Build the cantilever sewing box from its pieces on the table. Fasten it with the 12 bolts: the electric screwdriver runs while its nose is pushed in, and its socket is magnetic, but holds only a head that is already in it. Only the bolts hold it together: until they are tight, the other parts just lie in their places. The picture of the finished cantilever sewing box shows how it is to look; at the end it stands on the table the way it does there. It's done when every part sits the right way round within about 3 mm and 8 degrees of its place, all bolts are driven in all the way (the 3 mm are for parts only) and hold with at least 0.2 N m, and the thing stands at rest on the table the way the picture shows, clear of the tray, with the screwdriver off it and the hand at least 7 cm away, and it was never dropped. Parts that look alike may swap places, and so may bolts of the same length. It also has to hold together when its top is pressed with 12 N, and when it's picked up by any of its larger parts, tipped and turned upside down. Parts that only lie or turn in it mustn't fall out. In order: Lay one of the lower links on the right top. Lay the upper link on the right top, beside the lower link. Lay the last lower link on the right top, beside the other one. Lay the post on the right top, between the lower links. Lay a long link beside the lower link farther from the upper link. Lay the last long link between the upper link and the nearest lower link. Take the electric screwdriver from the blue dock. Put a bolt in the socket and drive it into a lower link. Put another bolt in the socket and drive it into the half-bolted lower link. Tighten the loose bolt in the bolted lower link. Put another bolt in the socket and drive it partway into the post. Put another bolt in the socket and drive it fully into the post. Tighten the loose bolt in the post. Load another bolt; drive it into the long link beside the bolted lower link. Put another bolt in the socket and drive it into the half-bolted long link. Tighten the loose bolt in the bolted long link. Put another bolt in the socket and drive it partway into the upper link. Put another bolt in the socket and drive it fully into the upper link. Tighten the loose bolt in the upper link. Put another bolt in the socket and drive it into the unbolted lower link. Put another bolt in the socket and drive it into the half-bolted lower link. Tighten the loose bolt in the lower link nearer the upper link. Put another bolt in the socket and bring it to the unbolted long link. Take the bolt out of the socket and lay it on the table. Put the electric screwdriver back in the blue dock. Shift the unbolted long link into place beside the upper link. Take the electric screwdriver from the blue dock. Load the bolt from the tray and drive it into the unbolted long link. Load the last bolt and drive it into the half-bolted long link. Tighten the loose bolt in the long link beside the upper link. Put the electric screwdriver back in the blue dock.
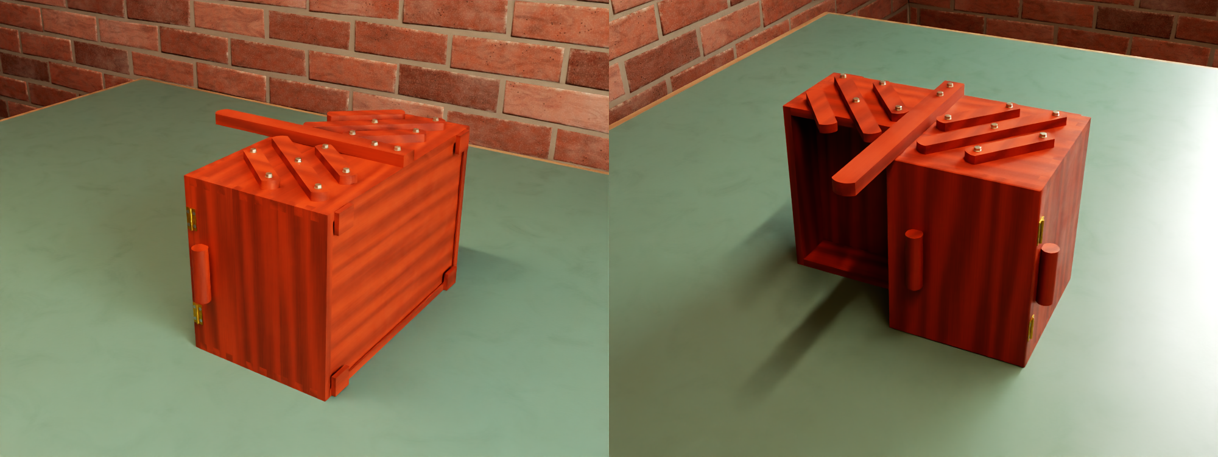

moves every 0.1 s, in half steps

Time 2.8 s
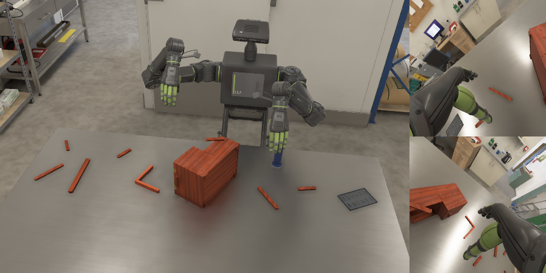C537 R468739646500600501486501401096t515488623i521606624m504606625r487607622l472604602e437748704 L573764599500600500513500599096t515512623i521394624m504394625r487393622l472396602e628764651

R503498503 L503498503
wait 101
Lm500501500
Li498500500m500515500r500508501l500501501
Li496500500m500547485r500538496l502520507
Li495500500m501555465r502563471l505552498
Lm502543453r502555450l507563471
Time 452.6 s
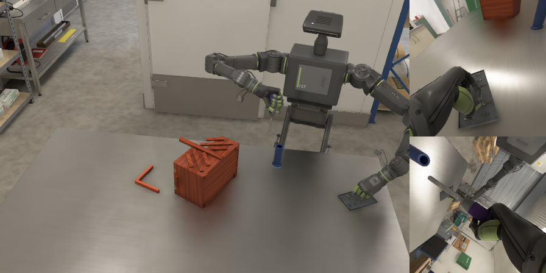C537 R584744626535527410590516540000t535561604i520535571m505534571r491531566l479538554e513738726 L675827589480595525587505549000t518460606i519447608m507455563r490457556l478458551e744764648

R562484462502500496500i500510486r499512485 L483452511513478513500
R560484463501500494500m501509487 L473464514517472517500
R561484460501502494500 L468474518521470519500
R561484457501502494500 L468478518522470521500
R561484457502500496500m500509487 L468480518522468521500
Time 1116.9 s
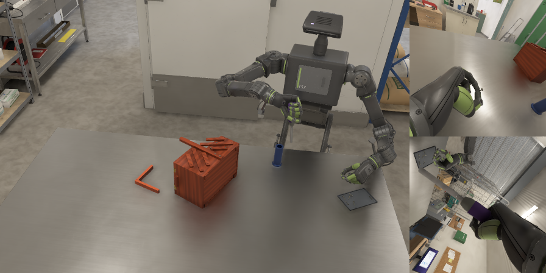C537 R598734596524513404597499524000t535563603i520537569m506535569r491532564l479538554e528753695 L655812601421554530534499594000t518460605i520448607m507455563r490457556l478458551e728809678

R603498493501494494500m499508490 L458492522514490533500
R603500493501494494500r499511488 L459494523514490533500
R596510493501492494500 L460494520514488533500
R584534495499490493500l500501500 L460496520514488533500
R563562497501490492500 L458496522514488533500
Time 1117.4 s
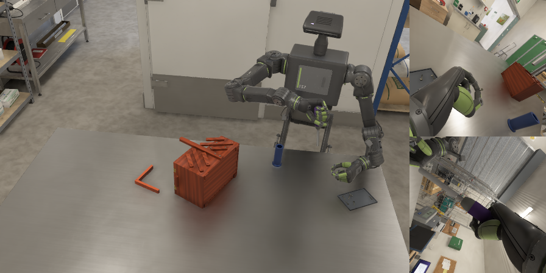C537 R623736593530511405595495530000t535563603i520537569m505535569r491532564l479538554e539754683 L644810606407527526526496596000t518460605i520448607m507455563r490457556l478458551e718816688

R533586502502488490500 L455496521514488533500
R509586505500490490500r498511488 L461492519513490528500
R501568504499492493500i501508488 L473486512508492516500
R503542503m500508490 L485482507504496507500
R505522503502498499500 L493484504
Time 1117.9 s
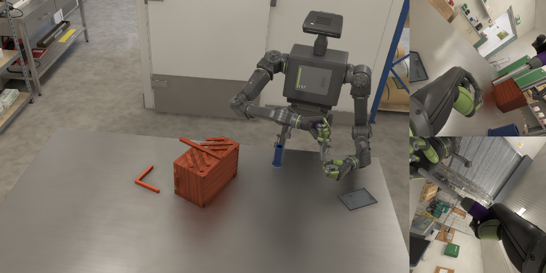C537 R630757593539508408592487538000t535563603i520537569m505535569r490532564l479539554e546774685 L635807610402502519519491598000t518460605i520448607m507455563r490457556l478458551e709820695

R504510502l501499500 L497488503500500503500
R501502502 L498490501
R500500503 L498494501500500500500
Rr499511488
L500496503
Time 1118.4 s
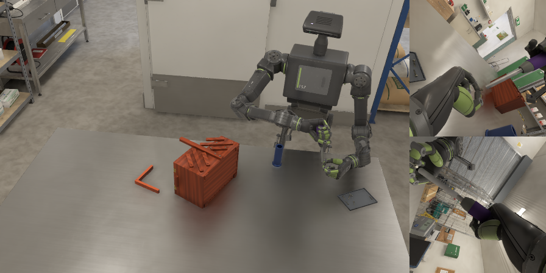C537 R630759593539509409591487538000t535563603i520537569m505535569r490532564l479538554e547775685 L634805610402501519519491598000t518460605i520448607m507455563r490457556l478458551e709820695

hold
Rm501508490
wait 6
Rm500509490
Rr500511488 Li502511492
Rl501500500
Lt502490494
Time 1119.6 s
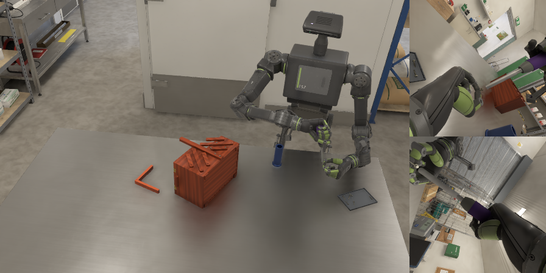C537 R630759593539509408592487538000t535563603i520537569m506535569r491532564l479538554e546775685 L634805610402501519519491598000t518460605i519448607m507455563r490457556l478458551e709820695

hold
Rm499508490r499511488
hold
Rl500501500
hold
hold
Ri501508488
Rr498511488
hold
hold
Rm500509490l501499501
hold
Rt499503498
hold
Rt499504497r499511488
Rm501509490l501500500
hold
Rt499502499
Rt499501500
hold
hold
Rt499502499
Rr500511488
Rt499503498m500509490
hold
hold
Rt499502499
Rm499509490
Rr499511488
hold
Rl500500499
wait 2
Rr498510488
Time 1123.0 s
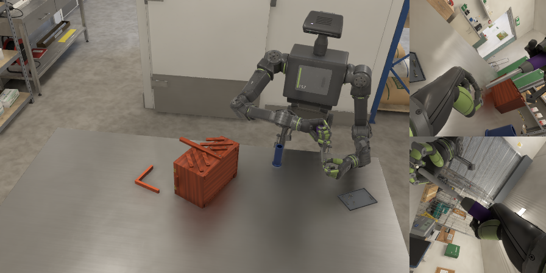C537 R630759593539509408592487538000t535564603i520537569m505535569r491532564l479538554e546775685 L634805610402501519519491598000t518460605i519448607m507455563r490457556l478458551e709820695

Rl501500500 L498494501497500497500e495500497
L498488501496502493500
Rm500509490 L498486501496502493500
L496488501
hold
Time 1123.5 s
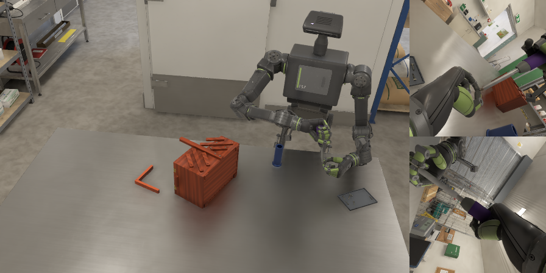C537 R630759593539509408592487538000t535564603i520537569m505535569r490532564l479538554e546775685 L634803609402505520520492598000t518460605i519448607m507455563r490457556l478458551e709820693

Rt499503498m501509490r499511488l500500501 L498494501
Lt502490495
Rt498503498 L500494503
Rl501500500 L498494504
Rt499502499 L498492504
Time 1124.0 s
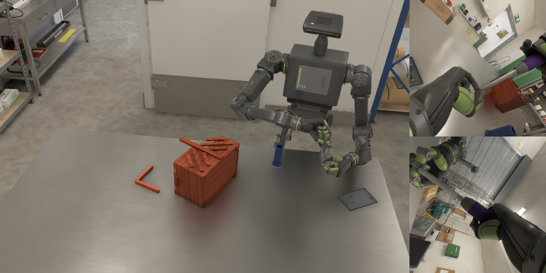C537 R630759593539509408592487538000t535564602i520537569m506535569r491532564l479538555e546775685 L634802609402505520520492598000t518460605i519448607m507455563r490457556l478458551e709820693

Rr500511488
hold
L498496501
Rm500509490
hold
hold
Rr499511488
Rt499501499
Rm499509490
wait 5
Rr498511488
Rm500509490
hold
Ri502508489
hold
Rt499502500m501509490r499511488
hold
hold
hold
Rl501499499
hold
hold
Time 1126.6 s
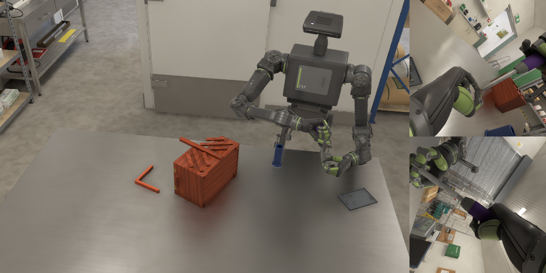C537 R630759593540509409591487538000t535563603i520537569m506535569r491532564l479538554e546775685 L633802610402505520520492598000t518460605i519448607m507455563r490457556l478458551e709820693

Rr500511488
hold
hold
Rm500509490l500501500
Ri501508488
Rr499511488
hold
Rm499509491l501500501
hold
hold
hold
Rm500508490
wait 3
Rr498511488
hold
Li503511491
hold
hold
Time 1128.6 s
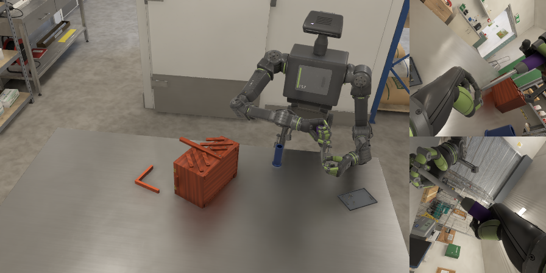C537 R630759593539509409591487538000t535563603i520537569m506535569r491532564l479538555e546775685 L633802610402505520520492598000t518460605i519447607m507455563r490457556l478458551e709820693

Rm501508490r499511488
hold
hold
hold
hold
hold
hold
Rm500508490
Rr500511488
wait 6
Rr499511488
hold
hold
Rm499508490
hold
hold
hold
Rl500500499
Rm500508490
hold
Rr498511488
Rl501500500 L500498503
L500500503
L500502503
Rm501508490
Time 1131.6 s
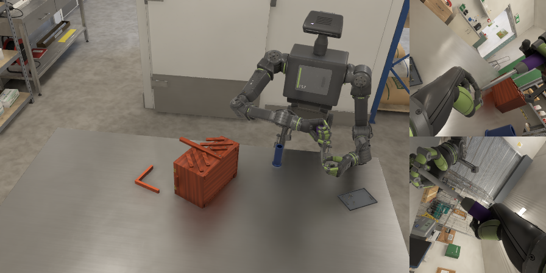C537 R630759593539509409591487538000t535563603i520537569m505535569r490532564l479538554e546775685 L633802610402505520520492598000t518460605i519448607m507455563r490457556l478458551e709820693

L500500503
Rr499511489l501500501
hold
Lt501490495
hold
hold
Rm500508490r499511488
Rl500501500
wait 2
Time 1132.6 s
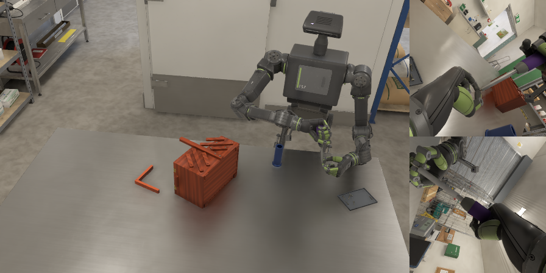C537 R630759593539509408592487538000t535563603i520537569m506535569r491532564l479539554e546775685 L633803610402505520520492598000t518460605i519447607m507455563r490457556l478458551e709820693

hold
Rl501500500
Rm499508490
hold
Rl501499500 Li503512491
hold
hold
Rr500510488
hold
hold
Rm500508490
hold
Ri501508488
hold
Rr499510488
Rt499503498
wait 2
Rt499503498
Rt499504497m501509490
Rl501500501
hold
Rt498504498
Rr498510487l500501500
Rt498504498m500508490
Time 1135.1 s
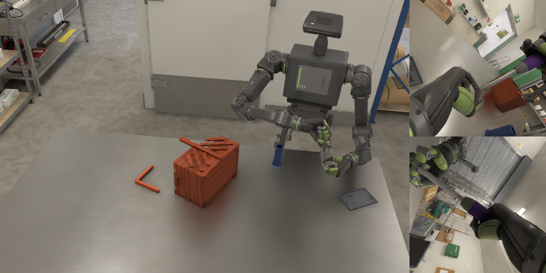C537 R630759593539508408592487538000t535564602i520537569m506535569r491532564l479538555e546775685 L633803610402505520520492598000t518460605i519448607m507455563r490457556l478458551e709820693

hold
hold
Rt498505497
R498496501m499508490l501500500
Rr499511488
Rl501499500
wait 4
Rt498505497 L501498502
Rr500511488 Lt500492497i502510493
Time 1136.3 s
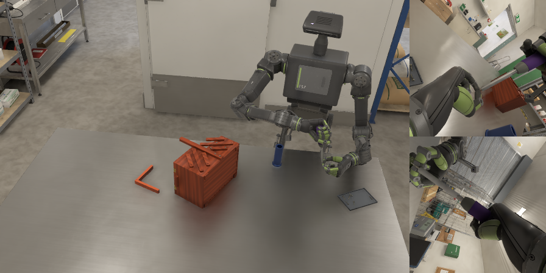C537 R630759593539509408592487538000t534565602i520537569m505535569r491532564l479538554e547775685 L634803610402505520520492598000t518460605i519448607m507455563r490457556l478458551e709820693

Rt499505497m500508490 Lt500497499i501504498
Rt500502499 Lt500501500i500499500
Rt500501500 Lt500503500i499497500
Lt500504500i499496500
Rt499502499r499511488 Lt500502500
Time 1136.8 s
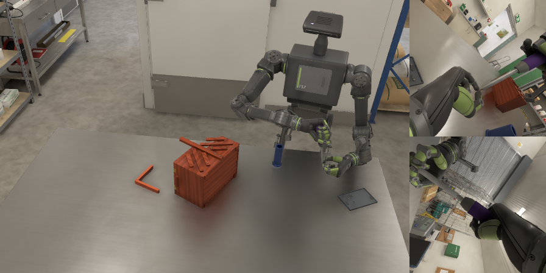C537 R630759593539509408592487538000t535564603i520537569m505535569r491532564l479538554e546775685 L634803609402505520520492598000t518462606i519445607m507455563r490457556l478458551e709820693

Rl501500501 Lt500501500i500497500m500501502r500501502l500501501
Rm501509490 Lt500501500i500498500m500501506r500502504l501502503
Rt498503498 Lr500503505l501502506
Lt499501500m499500506r500501506l501502505
Rt498504497 Lm499500506l500501502
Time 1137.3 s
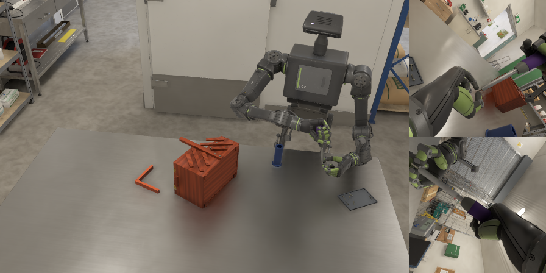C537 R630759593539509408592487538000t535564603i520537569m506535569r491532564l479538555e547775685 L634803609402505520520492598000t518464606i519442607m506456570r490459562l479461557e709820693

Lt499501501r500499503l500500502
Rt499502499 Lr500500502l500500502
Rm500508490r498511488 L503498503r500500502
Rt500501500 L507498502m500500501l500500502
L511496501r500501501
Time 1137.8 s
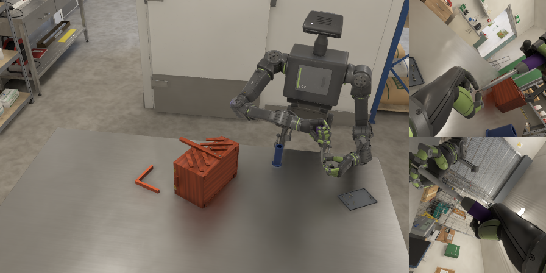C537 R630759593539509408592487538000t535564603i520537569m506535569r490532564l479538555e547775685 L635803609402505520520492598001t517465607i519442607m506456574r490459565l479461559e709820693

R500494503t499502499 L516496500r500501501
R501482504500500503500m499509490l500501500 L522502498499500498500
R504466507499500508500t499503498 L527510496497502497500
R506444508499500514500 L531510490494510492500
R508422509497500518500t498504498 L531510485489520486500
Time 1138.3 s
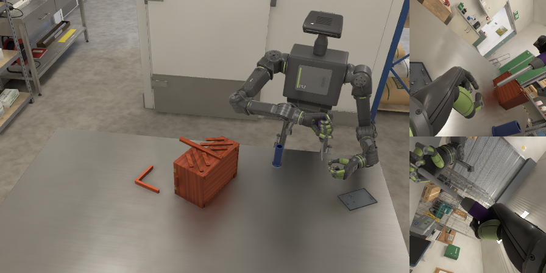C537 R631753593539510408592493538000t535564603i520537569m505535569r490532564l479539554e544767683 L641805608403508523522493597001t517465607i519442607m506456574r490460566l479461560e714818692

R507406512498502523500r499511489l501500500 L532506479485526479500
R499400514498502525500t498504498 L529504476482530476500
R463418518498502520500t499502498 L526504478481532474500
R423452522499500511500t500502499m500508490l501499500 L525504480481532474500
R397478523t500501499i502507488 L523502478478532474500
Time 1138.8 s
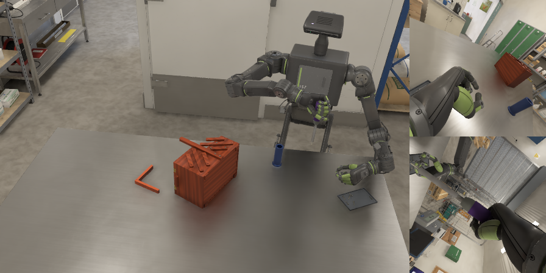C537 R621732598535514407592511537000t535564602i520537569m505535569r490532564l479538554e537746683 L650808602419536547550501586001t517465607i519442607m506456574r490460566l479461560e721810673

R389494519501500502500r500511488 L523502478478532474500
R392502517m501508490 L525506480478530474500
R395502517 L527506480478528474500
R392502517500502500500 L527506480476528474500
R390500518 L525506480473526473500
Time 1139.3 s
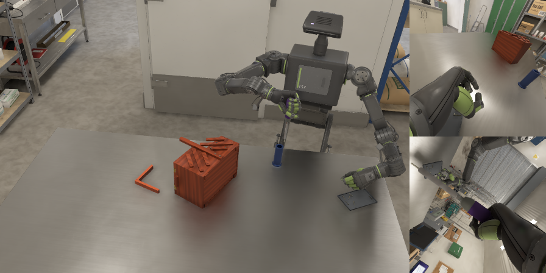C537 R595732602535514407593511536000t536563603i520537569m506535569r491532564l479538554e526752697 L657811596443561555571503570001t517465607i519442607m506456574r490460566l479461560e722799657

R390500518 L520508481470522473500
R390500518 L520510481468520474500t500500499
R389500519 L522512482466520474500t500499500
R392498520r498511488 L523512484466518474500
R393498518i501508489m499509491 L521512485465516477500
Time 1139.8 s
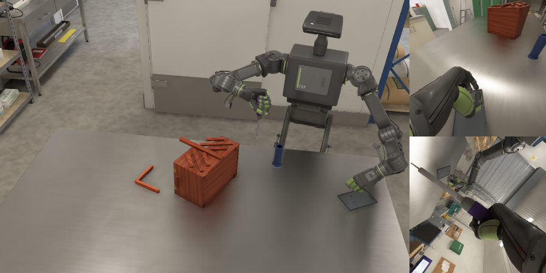C537 R562732607535514407593511536000t536563603i520537569m506535569r491532564l479538554e520754707 L665816590473588539585503553000t517464607i519442607m506456574r490460566l479461560e723792651

R393500518 L521512485464514478500
R392502517l500501500 L521516485462514477500
R395502517500502500500 L520522486464514478500
R421510511 L515530490472512482500
R454516507m500508490 L511536494483508488500
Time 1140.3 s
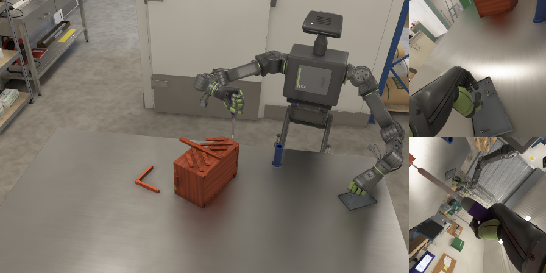C537 R537735611534513407593510535000t535563603i520537569m505536569r491532564l479539554e518752710 L670823585494599512591500541000t517464607i519442607m506456574r490460566l479461560e727791652

R483516501i501508489 L506534498491504495500
R497512500 L503526500
R503506500l501499501 L501514502
Rt499502499
hold
